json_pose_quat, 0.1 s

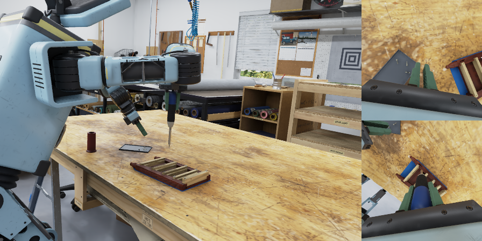R 519 -169 258, 0 0 -100, 87 -49 0, 32. L 530 33 101, 50 -28 -82, -43 -90 5, 10. Base. Camera -310 -1119 447, 67 72 -19, 74 -67 6
{"right": {"position": [0.519, -0.169, 0.258], "rotation": [0.001, -0.864, -0.504, 0.001], "gripper": 0.032}, "left": {"position": [0.530, 0.033, 0.101], "rotation": [0.087, 0.932, -0.201, 0.288], "gripper": 0.010}, "base": [0.000, 0.000, 0.000]}

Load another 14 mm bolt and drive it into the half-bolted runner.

{"right": {"position": [0.517, -0.193, 0.241], "rotation": [0.001, -0.864, -0.504, 0.002], "gripper": 0.000}, "left": {"position": [0.536, 0.050, 0.089], "rotation": [0.055, 0.963, -0.193, 0.180]}}
